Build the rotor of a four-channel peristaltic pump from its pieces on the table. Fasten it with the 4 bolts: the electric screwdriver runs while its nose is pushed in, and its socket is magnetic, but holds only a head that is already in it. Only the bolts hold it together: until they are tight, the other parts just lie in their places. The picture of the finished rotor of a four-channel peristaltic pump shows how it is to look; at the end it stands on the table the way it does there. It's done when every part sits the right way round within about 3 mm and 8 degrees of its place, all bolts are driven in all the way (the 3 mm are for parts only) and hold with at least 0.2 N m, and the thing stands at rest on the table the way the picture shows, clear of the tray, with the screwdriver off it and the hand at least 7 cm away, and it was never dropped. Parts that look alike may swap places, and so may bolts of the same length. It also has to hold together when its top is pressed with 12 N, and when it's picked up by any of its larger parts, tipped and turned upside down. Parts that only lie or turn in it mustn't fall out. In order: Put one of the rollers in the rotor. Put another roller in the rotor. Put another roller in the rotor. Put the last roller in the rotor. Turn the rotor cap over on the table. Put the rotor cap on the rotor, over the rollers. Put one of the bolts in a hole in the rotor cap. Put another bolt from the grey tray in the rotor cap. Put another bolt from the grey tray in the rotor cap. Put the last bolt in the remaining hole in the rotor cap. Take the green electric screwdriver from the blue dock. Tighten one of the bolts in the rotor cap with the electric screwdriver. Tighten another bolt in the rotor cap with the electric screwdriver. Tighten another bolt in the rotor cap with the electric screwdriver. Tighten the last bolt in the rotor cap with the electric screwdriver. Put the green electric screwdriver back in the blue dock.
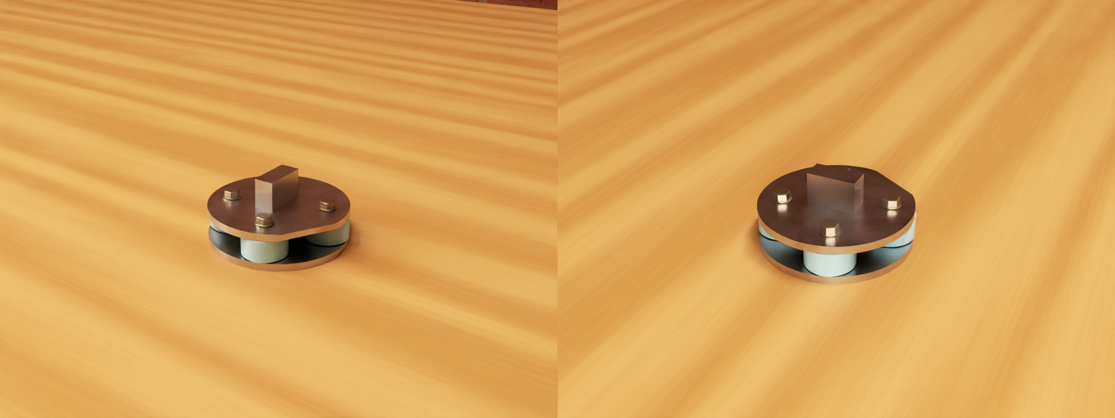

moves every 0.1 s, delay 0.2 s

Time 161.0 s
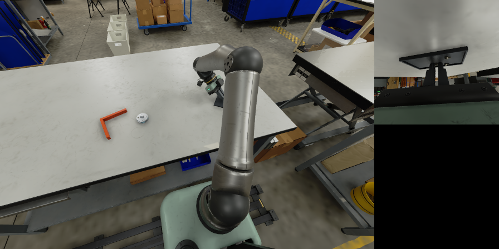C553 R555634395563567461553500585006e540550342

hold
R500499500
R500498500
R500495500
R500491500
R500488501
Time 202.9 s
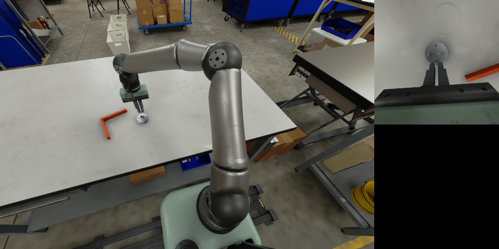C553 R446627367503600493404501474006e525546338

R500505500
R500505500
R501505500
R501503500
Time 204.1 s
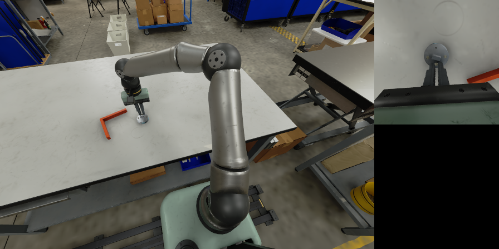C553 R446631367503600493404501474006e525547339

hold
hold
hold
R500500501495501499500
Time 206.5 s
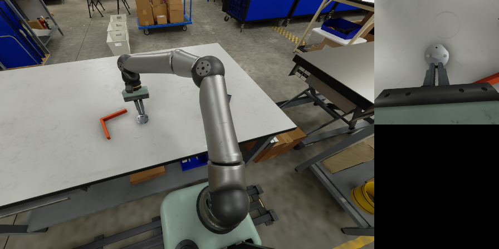C553 R446631367511593466403501474006e518559348

hold
hold
hold
hold
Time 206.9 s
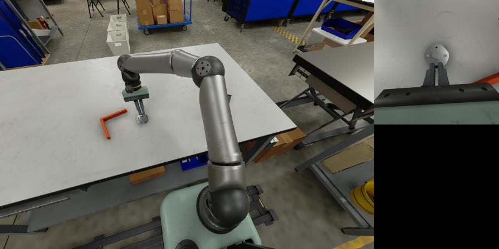C553 R446631367511593466403501474006e518559348

hold
hold
hold
hold
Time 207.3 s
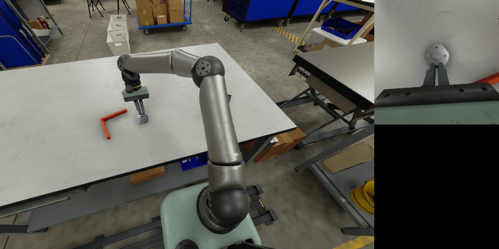C553 R446631367511593466403501474006e518559348

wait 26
R500500500500500500515
R500500500500500500505
hold
hold
R500499501
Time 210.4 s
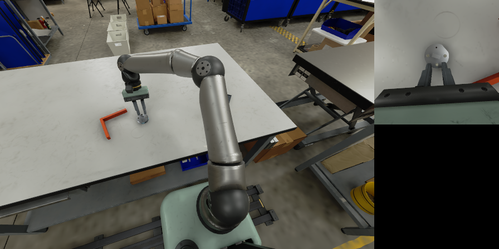C553 R446631367511593466403501474014e518559348

R500497502
R499494503
R499491505
R500488506500501501500
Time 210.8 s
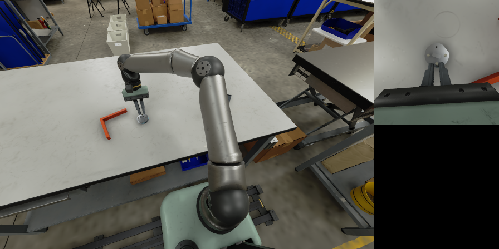C553 R446631367511593466403502474011e518559348

R504486504501502501500
R511484504503504501511
R518482506506507501500
R528483510509511501500e530477485
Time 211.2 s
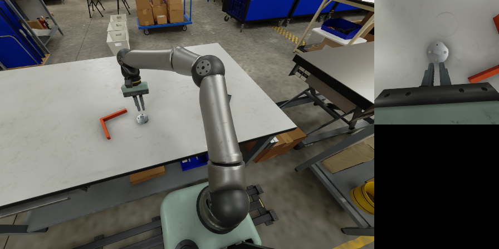C553 R446626369509594466403501475011e518558347

R537486513511514501500
R544489516513517501500
R548493516514518500500
R550496516514518499500
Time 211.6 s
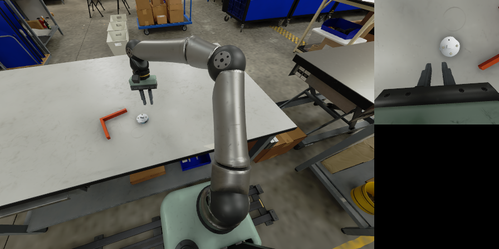C553 R458619373503597477400501491022e531548340

R550498517514518498500
R549498517514518497500
R548499517514518496500
R548499517514518495500
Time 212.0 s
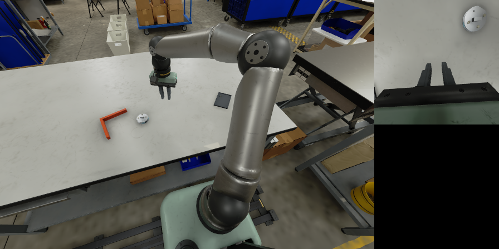C553 R479617381501600498402501519022e544535325

R549499516514518494500
R549500516513518493500
R549500515512518492500e497492485
R550500516512518491500
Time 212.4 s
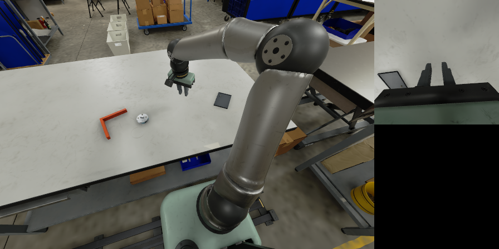C553 R501617389510598518411500546022e545526311

R550499515512518490500
R548500516511518490500
R547503516510519489500
R544509515509519488500
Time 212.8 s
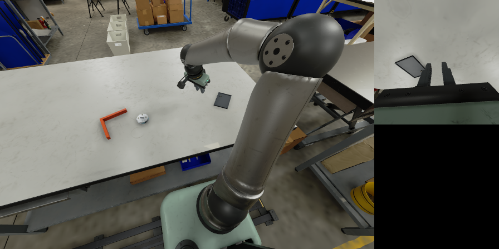C553 R522617396529591530427500569022e544524306

R540514513508518487500
R534517511507517487500e501515529
R526518508506515488500
R518517506505513490500
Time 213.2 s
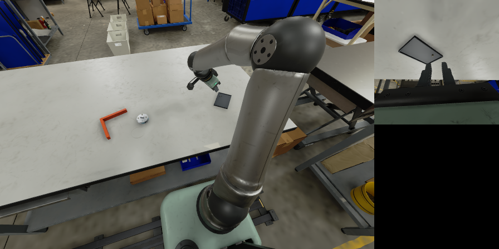C553 R542621402552580530449500586022e543527312

R509513504503511491500
R505508502502508494500
R502504501501504497500
R501501499
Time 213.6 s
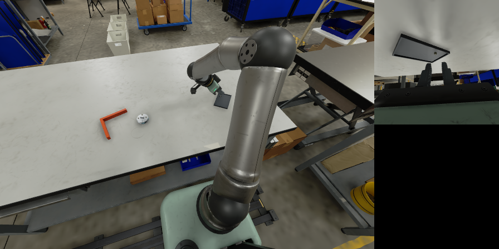C553 R551628405569569523468500595022e542534324

hold
hold
hold
hold
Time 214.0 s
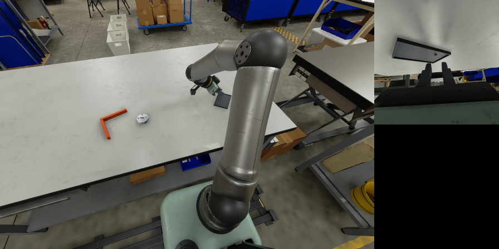C553 R552629405571567521472500596022e541535326

hold
hold
hold
hold
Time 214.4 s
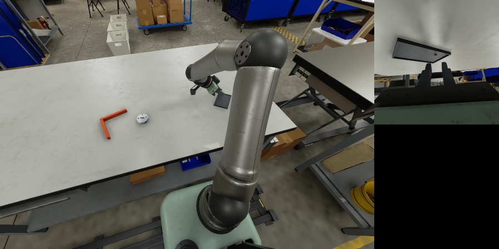C553 R551629405571567521472500596022e541535326

hold
hold
hold
hold
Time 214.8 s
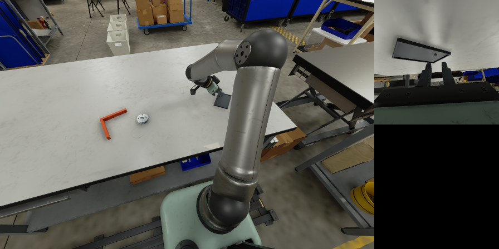C553 R551629405571567521471500596022e541535326

hold
R500501500500501500489
R500504500500504500500
R500507499500507500500
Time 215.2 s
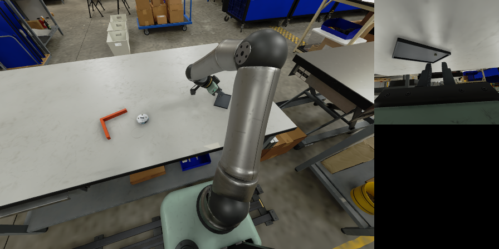C553 R551629405571567521471500596022e541535326

R501509498500508500500
R502509499500508500500
R501508500500506500500
R500507500500503500500
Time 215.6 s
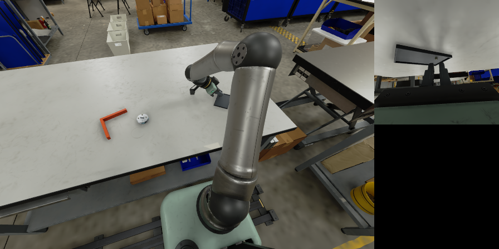C553 R551631405573567515480500598011e540538329

R501504500
R501503500
hold
R500501500500500500489
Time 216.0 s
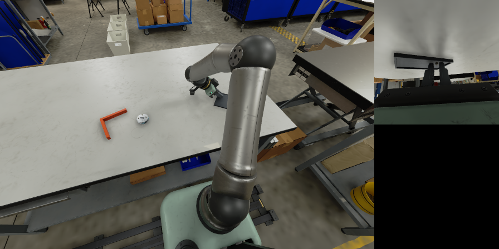C553 R552634405574567511486500599011e540540332

hold
hold
hold
R500500500
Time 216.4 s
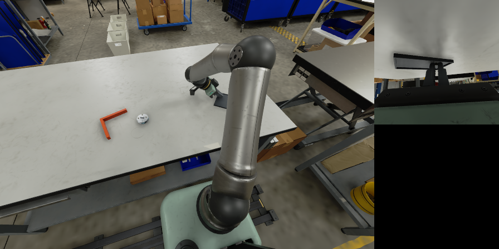C553 R552634405574567511486500599006e540540332

R500499501
R500496501
R500493500
R500490500
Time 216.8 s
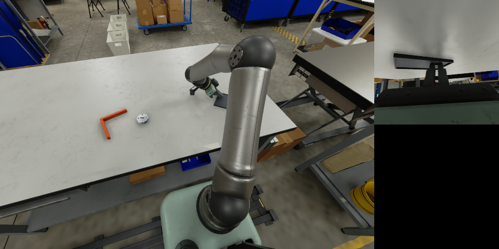C553 R552634405574567511486500599006e540540332

R500488500
R500489500
R500494500
hold
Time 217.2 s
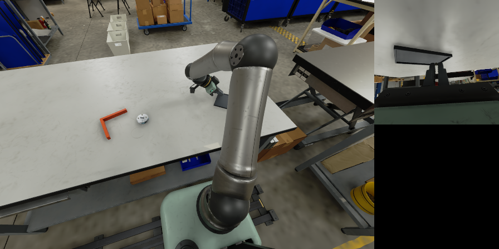C553 R552630405574567511486500599006e540539330

hold
hold
hold
hold
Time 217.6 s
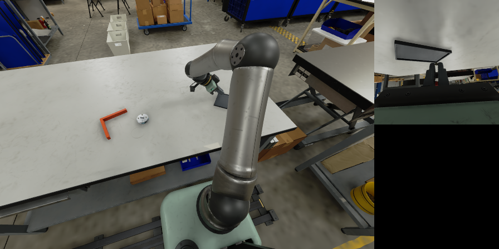C553 R552628405574567511486500599006e540538330

hold
hold
hold
hold
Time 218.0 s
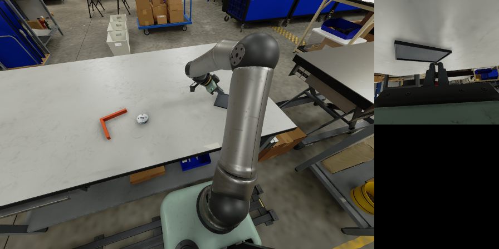C553 R552629405574567511486500599006e540538330

hold
hold
hold
hold
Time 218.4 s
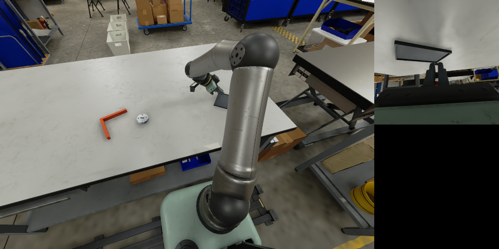C553 R552629405574567511486500599006e540538330

hold
hold
hold
hold
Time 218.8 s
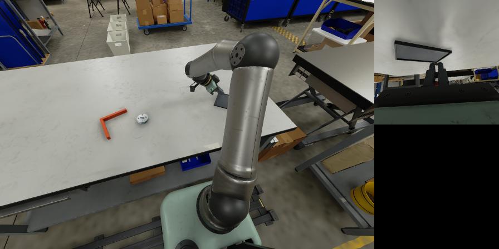C553 R552629405574567511486500599006e540538330

R500503500
R500507500
R500510500
R500509499
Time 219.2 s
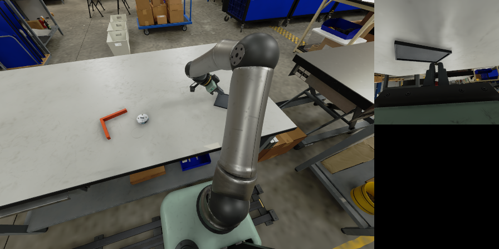C553 R552629405574567511486500599006e540538330

R500507499
R500505500
R500503501
R500502501
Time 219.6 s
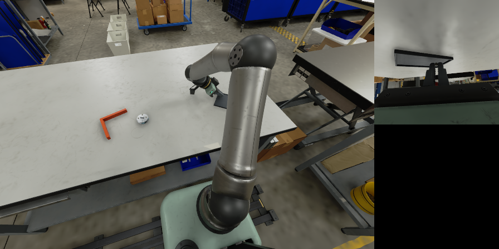C553 R552633404574567511486500599006e540540331

hold
hold
hold
hold
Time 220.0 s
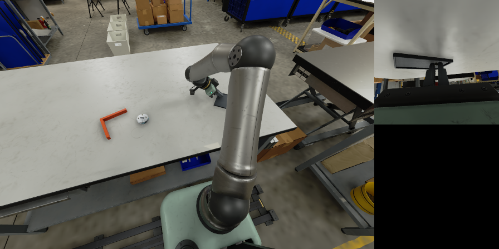C553 R552634405574567511486500599006e540540332

hold
hold
R500500500500500500515
R500500500500500500505
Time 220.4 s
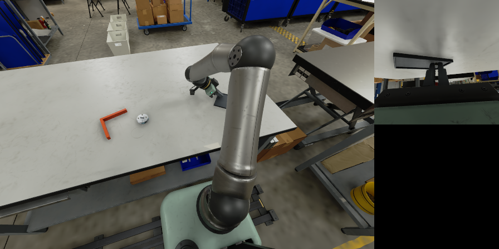C553 R552634405574567511486500599006e540540332

hold
R500497500
R500494500e504499498
R500491500500498500500
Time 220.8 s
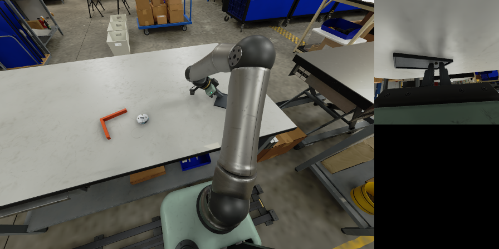C553 R552634405574567511486500599011e540540332

R500490500500496500511
R498490500500494500500
R499492500500492500500
R500496500500491500500
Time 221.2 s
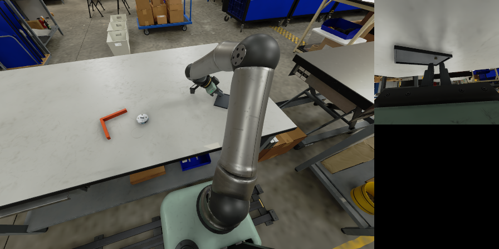C553 R552630405573567513483500598022e541538330

R500499500500492500500
R500501500500495500500
R500500500500498500500
hold
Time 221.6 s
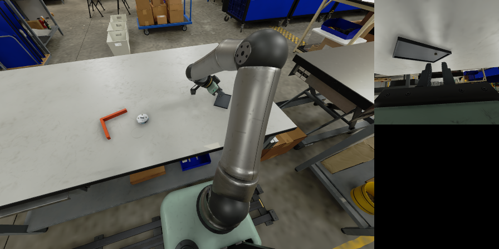C553 R552628405571567522471500596022e541535325

hold
hold
hold
hold
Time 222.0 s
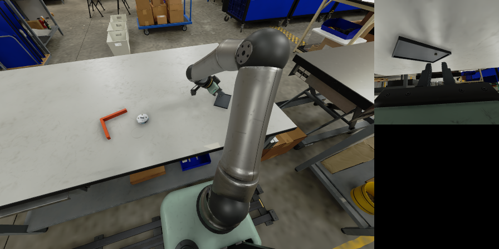C553 R552628405571567523469500595022e541535325

hold
hold
hold
hold
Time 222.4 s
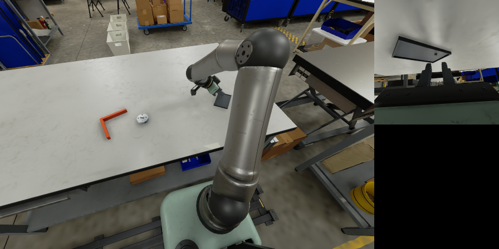C553 R552628405571567523469500595022e541535325

hold
hold
hold
hold
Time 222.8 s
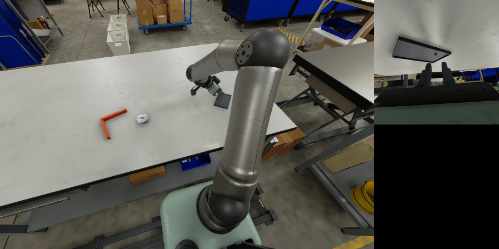C553 R552628405571567523469500595022e541535325

R500501500500500500489
R500504500500501500500
R500507500500503500500
R501508500500504500500
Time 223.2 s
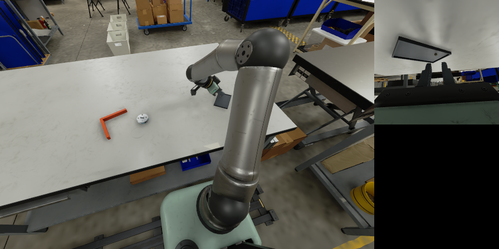C553 R552628405571567523469500595020e541535325

R501509499500503500500
R500508499500502500500
R500506500500502500500
R500504500
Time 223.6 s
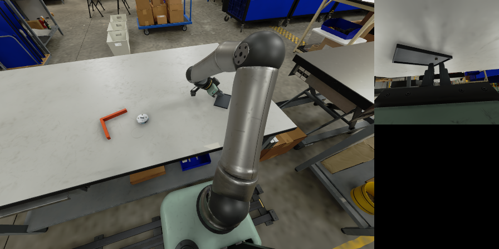C553 R552632405572567520474500596011e541537328

R500503500
hold
hold
R500500500500500500489
